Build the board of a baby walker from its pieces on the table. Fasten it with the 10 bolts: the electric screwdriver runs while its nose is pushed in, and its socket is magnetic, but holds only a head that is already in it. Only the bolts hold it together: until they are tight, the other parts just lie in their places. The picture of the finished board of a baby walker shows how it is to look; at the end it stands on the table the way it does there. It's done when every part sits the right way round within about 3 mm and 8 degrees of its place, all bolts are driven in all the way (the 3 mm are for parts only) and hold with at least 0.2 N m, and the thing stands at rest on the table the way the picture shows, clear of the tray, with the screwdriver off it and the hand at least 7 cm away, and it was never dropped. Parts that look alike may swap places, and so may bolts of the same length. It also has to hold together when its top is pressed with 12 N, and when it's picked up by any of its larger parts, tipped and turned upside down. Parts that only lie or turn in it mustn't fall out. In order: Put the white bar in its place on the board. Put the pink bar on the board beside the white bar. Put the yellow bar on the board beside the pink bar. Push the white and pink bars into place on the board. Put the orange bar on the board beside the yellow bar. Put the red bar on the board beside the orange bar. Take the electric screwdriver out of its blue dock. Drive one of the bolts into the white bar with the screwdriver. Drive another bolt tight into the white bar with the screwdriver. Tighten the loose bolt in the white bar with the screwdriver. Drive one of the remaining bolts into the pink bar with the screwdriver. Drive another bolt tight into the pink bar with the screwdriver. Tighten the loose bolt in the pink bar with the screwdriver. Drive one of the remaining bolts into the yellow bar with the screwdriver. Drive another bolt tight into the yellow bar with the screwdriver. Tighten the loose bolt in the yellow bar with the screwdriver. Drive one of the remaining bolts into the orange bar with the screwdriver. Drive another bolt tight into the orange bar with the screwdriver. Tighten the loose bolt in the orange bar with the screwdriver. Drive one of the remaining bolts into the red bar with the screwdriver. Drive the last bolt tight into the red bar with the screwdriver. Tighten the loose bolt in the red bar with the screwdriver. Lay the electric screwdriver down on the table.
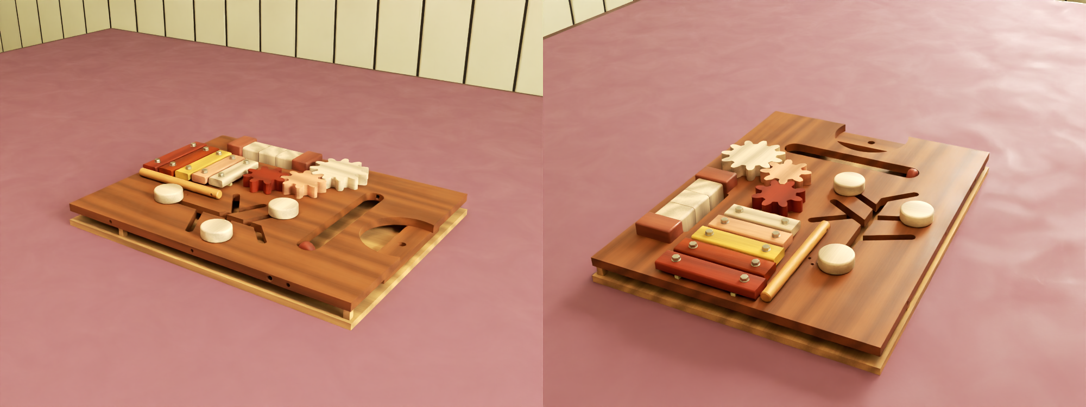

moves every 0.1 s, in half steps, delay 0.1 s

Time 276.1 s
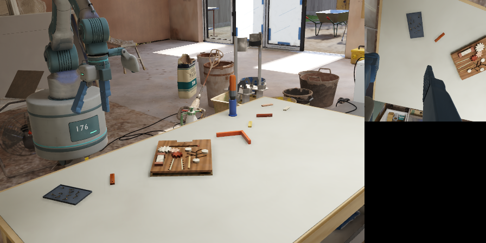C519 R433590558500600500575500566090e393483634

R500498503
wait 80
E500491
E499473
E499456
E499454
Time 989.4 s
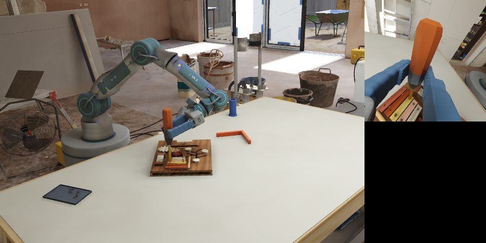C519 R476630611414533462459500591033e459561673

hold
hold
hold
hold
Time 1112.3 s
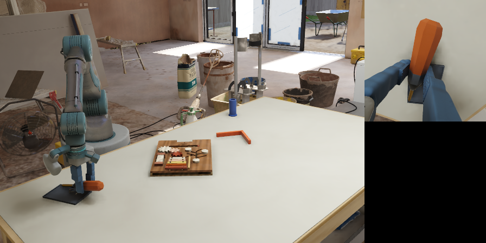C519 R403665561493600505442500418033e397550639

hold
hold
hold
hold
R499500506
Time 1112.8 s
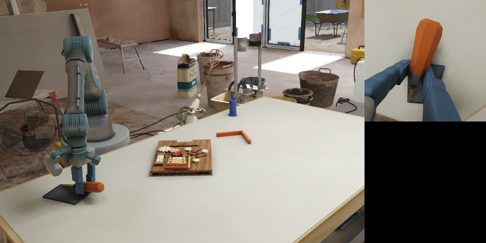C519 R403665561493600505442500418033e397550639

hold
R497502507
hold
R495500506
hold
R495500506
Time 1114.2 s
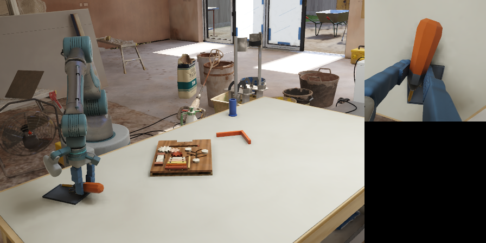C519 R402665562494600504442500418033e397550640

hold
R499498506
hold
hold
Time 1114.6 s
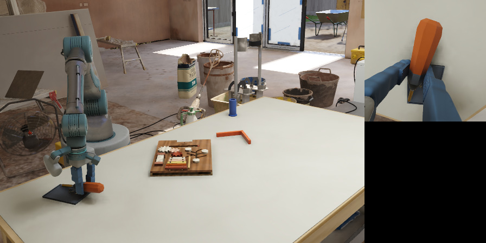C519 R402665562494600504442500418033e397550639

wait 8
R501496504
hold
hold
hold
R499498506
R497500507
R497502507
R495502506
hold
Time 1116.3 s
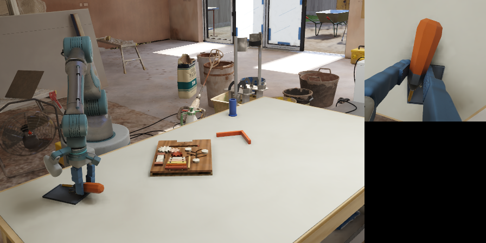C519 R402666562493600505442500418033e397551639

R493500507
hold
hold
R496500508
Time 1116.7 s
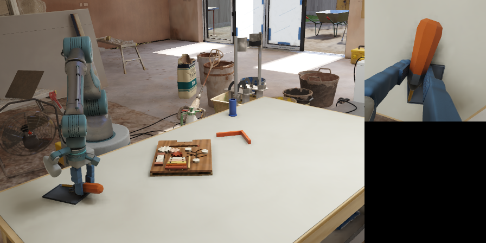C519 R402666562493600505442500419033e397550639

hold
R495498506
R498496504
R501494504
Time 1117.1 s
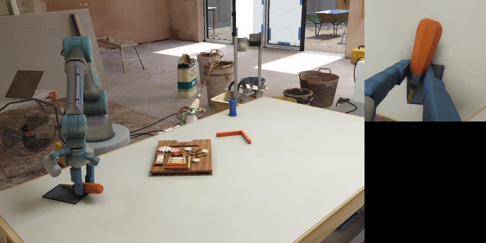C519 R401666562493600505442500419033e396550639

R502492503
R502492503
hold
hold
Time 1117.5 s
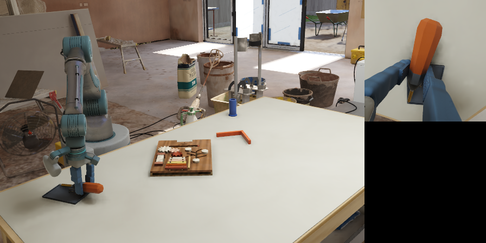C519 R402666562494600504442500418033e396550640

hold
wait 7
R501492504
R501484502500502497500
R500474500498502494500
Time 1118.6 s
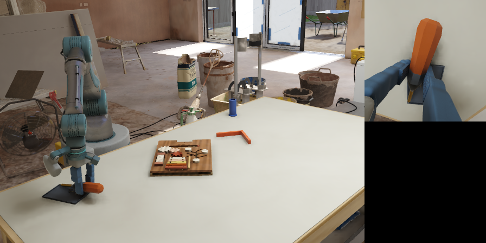C519 R402665562494600504442500418033e397550640

R498464497494502492500
R497458500492500489500
R498456501491500487500
R497460502491500487500
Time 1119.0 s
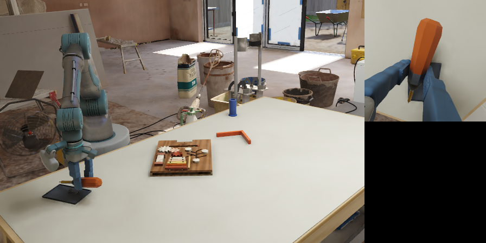C519 R402658561501600500442500419033e394545645

R497472502
hold
hold
hold
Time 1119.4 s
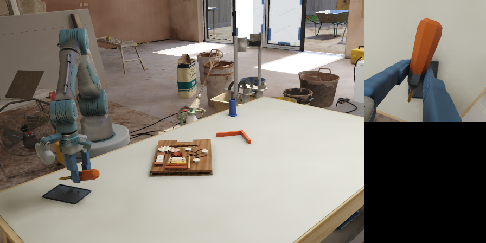C519 R401655561505600497442500419033e393544647

hold
hold
hold
hold
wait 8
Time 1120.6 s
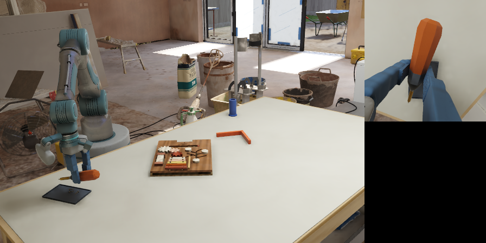C519 R401655561505600497441500419033e393544647

hold
hold
hold
hold
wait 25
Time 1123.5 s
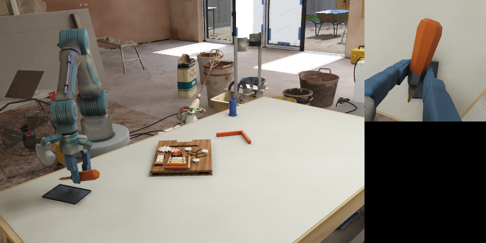C519 R401655561505600497441500419033e393544647

hold
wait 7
R502490503499498498500
R509472509501494494500
R519452513502490489500
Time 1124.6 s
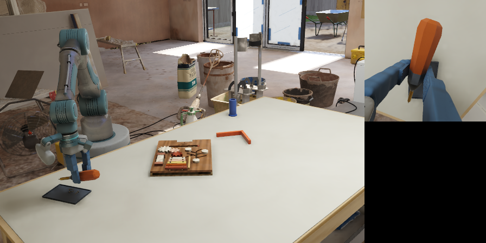C519 R401654561506600496442500419033e393544647

R542438522502482482500
R566438529504478476500
R579450533504474475500
R585462536504474473500
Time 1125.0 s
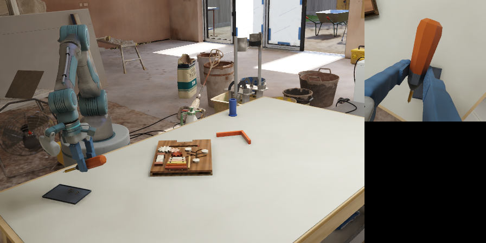C519 R412642566520598500455509411033e393539653

R584470538506474473500
R585472540505474473500
R582474538505474474500
R579474538506474474500
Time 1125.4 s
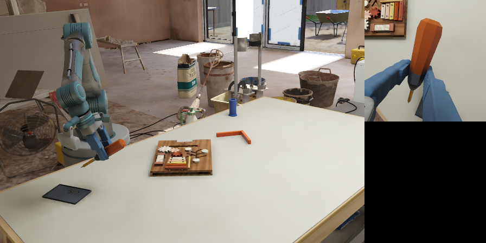C519 R428638573535593507473518405033e395539655

R576476539505474473500
R575478536504474473500
R573478536506474473500
R573478536505474472500
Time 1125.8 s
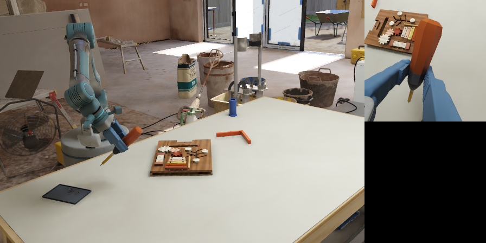C519 R446633581551584520498524403033e399540653

R569478535504474472500
R568478534506474474500
R567478534505474474500
R566480533506474473500
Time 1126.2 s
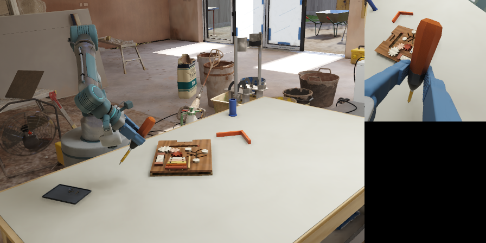C519 R459629587559574531519525405033e402542651

R563480532506476473500
R563480529505476472500
R560480529504474474500
R560482529505474474500
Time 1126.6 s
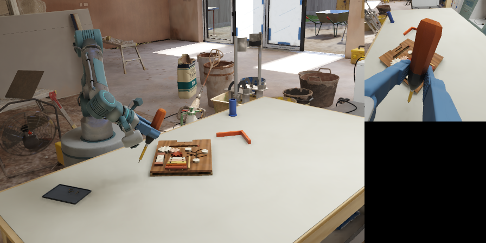C519 R475625594566559547544521413033e408547645

R558484528505474474500
R556486526505474473500
R553486524506476473500
R552486523505476474500
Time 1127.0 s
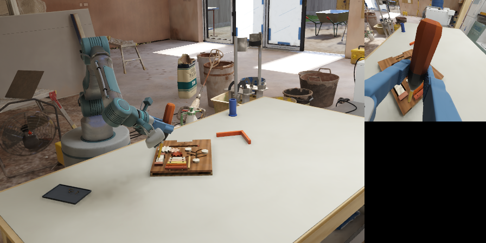C519 R486623599565547560562515423033e414553641

R553488522505476474500
R551492520505476475500
R541502515505480480500
R525508510502486485500
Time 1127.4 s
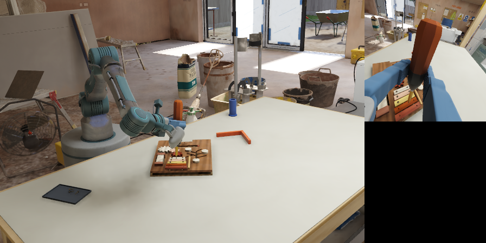C519 R497621603560533573577504436033e422563635

R511508507501492492500
R502504503
R500504503
R500502503
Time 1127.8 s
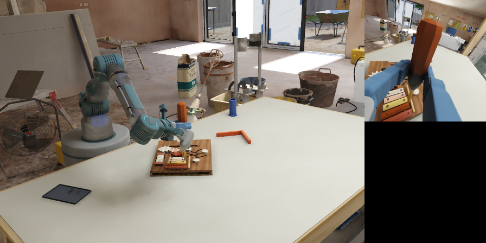C519 R501623604556527578581499442033e426568632

R500502503
R500502503
R500502503
hold
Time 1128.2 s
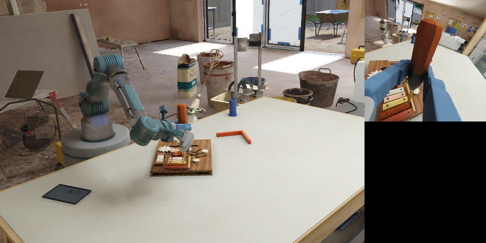C519 R501625604556528578581499442033e426569632

R500498503
R500498503
hold
hold
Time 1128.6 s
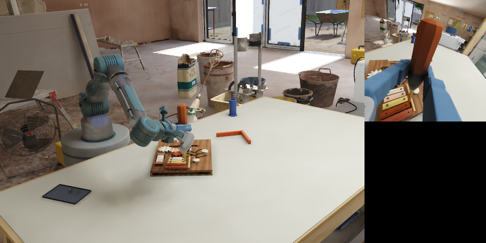C519 R501625604556528578581499442033e426569632

hold
hold
hold
hold
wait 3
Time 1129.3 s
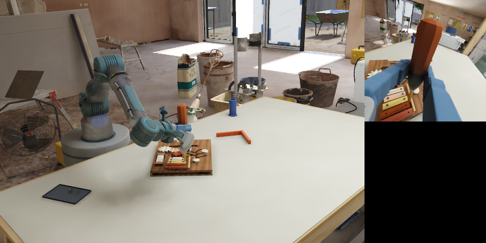C519 R501625604556528578581499442033e426569632

hold
hold
hold
hold
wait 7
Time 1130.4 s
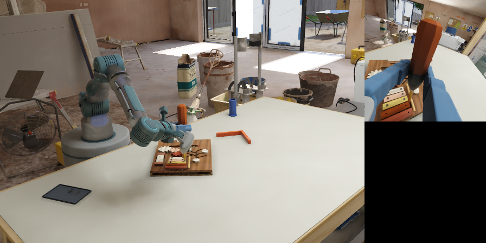C519 R501625604556528578581499442033e426569632

hold
hold
hold
hold
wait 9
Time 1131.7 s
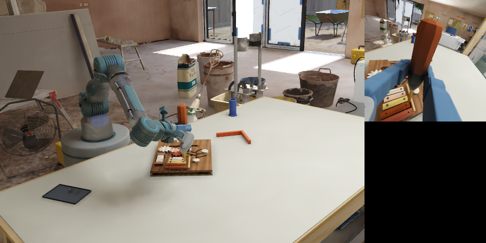C519 R501625604556528578581499442033e426569632

hold
hold
hold
hold
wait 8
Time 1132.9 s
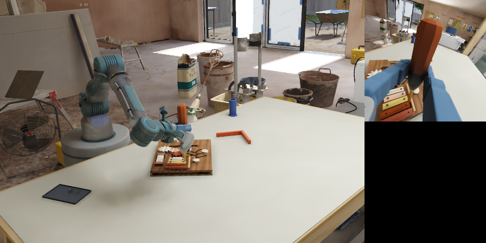C519 R501625604556528578581499442033e426569632

hold
hold
hold
hold
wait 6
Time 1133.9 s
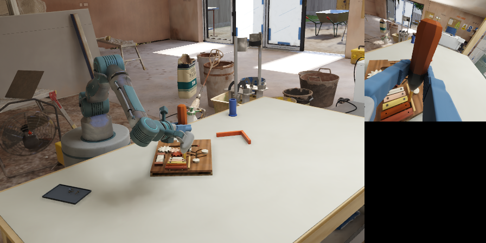C519 R501625604556528578581499442033e426569632

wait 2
R497496502
R497498502
R494498502
R494500502501500502500
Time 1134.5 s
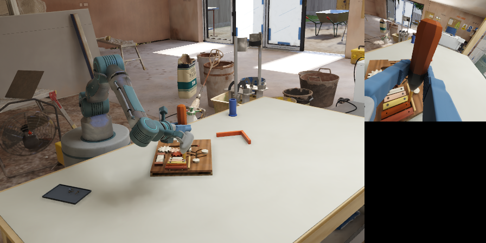C519 R501625604556528578581499442033e426569632

R494498502
R496498501
R496498501
R495500504
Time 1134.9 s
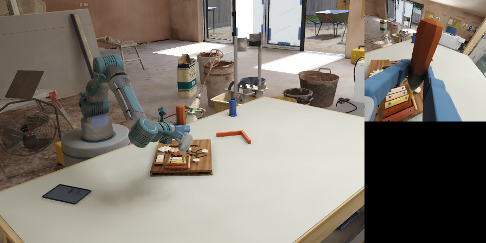C519 R499626603556528578581500441033e425569631

R495500503
R498500504
R500500503
hold
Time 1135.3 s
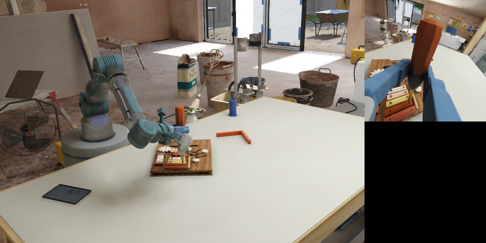C519 R499627604556528578581500441033e425569631

R500498503
R500500503
hold
R500496503
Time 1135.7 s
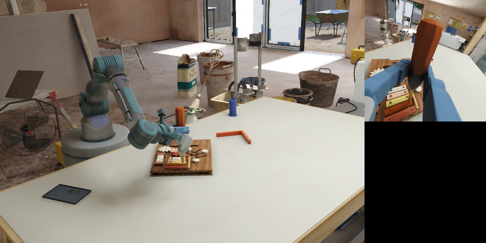C519 R499627604556528578581500442033e425569631

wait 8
R498498501
hold
R500500503
R500496503
hold
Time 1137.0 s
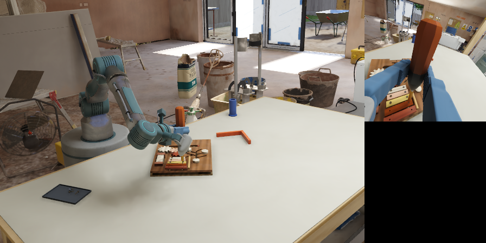C519 R499627604556528578581500441033e425569631

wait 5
R501498502
R504498502
hold
R501498504
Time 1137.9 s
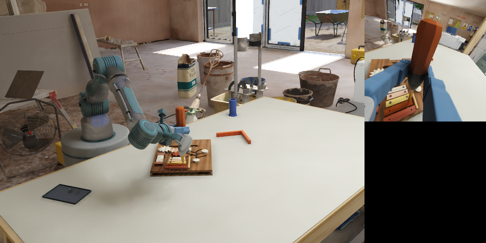C519 R499627603556528578581500442033e426570631

hold
R498496504
R497498502
R496498501
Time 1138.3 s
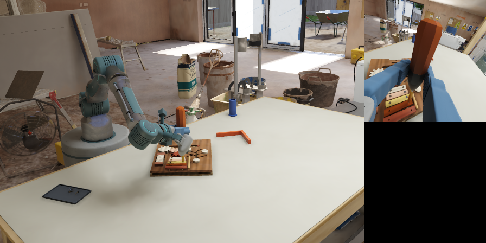C519 R499628604556528578581500441033e425569631

R497498500
R500498500
R503498500
R504498502
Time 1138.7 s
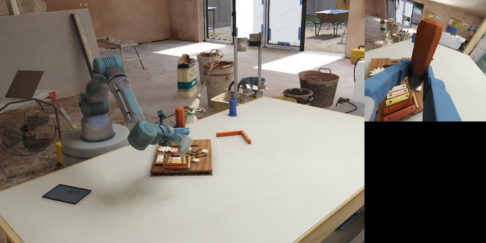C519 R499628603556528578581500442033e425570631

R502498503
R501498504
R499498506
R499498506
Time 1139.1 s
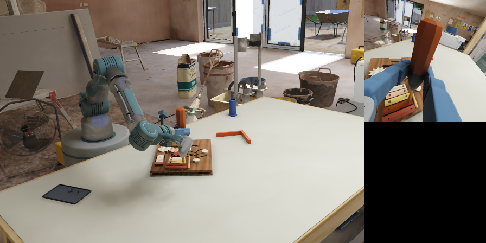C519 R500629603556528578581500441033e426570631

R498498504
R497498502
hold
R498498501
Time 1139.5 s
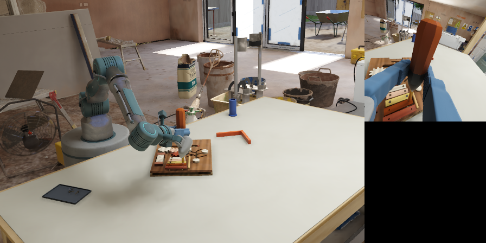C519 R499629604556528578581500441033e426570631

hold
hold
R500496503
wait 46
R498498504
R497498502
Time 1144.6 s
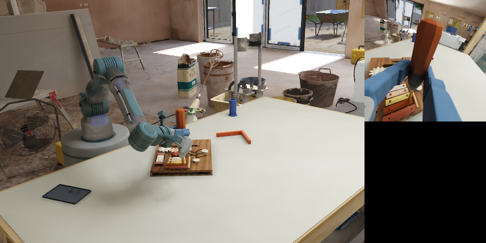C519 R499629603556528578581500442033e426570631

R497500500
R500498500
R503498500
R504498502
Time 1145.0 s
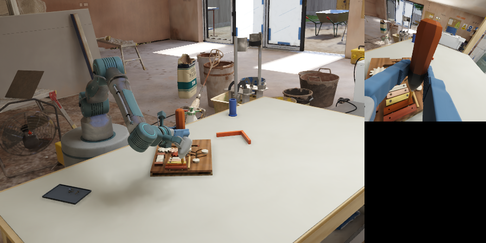C519 R499629603556527578581500442033e426571630

R504498505
R500498507
hold
R497498507
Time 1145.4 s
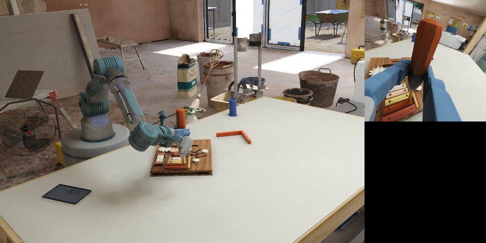C519 R499629604556528578581500441033e426570631

R496496505
R497496502
R497496500
hold
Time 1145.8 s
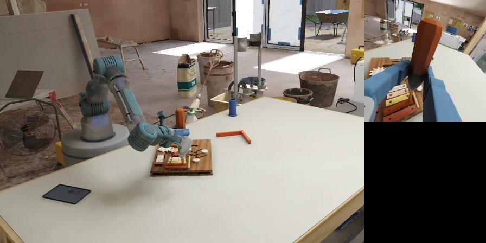C519 R499629604556527578581500441033e425570631

R500498500
R503496500
hold
R501496504
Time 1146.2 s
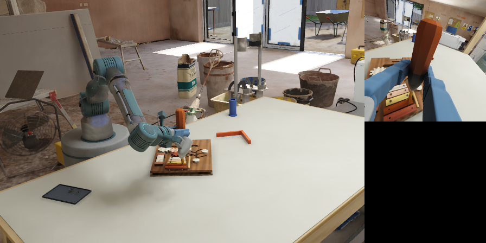C519 R499629603556528578581500442033e426571630

hold
hold
R500498503
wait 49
R499496506
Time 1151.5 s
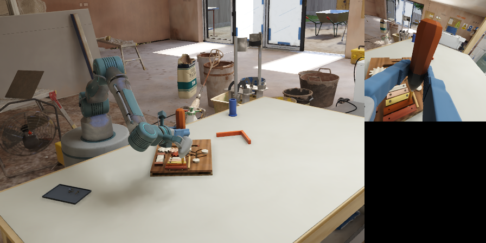C519 R499629603556528578581500441033e426570631

hold
R498496504
R498496501
R497496500
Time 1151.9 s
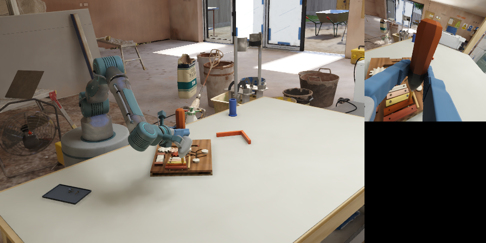C519 R499629604556528578581500441033e425570631

R499496498
R502496499
R504498502
R504498505
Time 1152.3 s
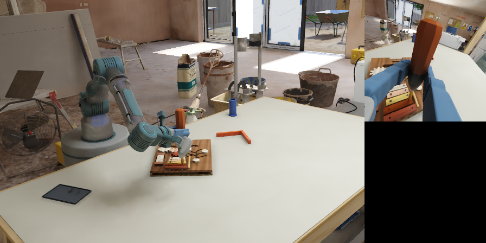C519 R499629603556528578581500442033e426571630

R502496506
R500498507
hold
R496496505
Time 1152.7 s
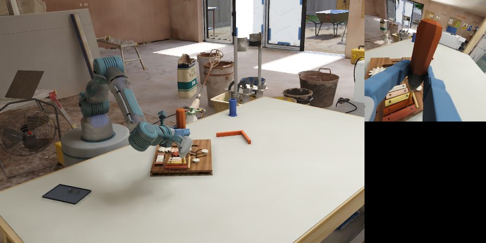C519 R499629604556528578581500441033e426570631

hold
R496498501
R499498498
hold
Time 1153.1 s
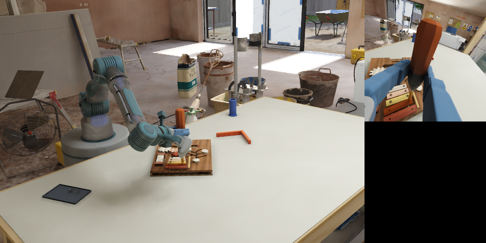C519 R499629603556527578581500441033e425570631

hold
R501496502
R504496502
hold
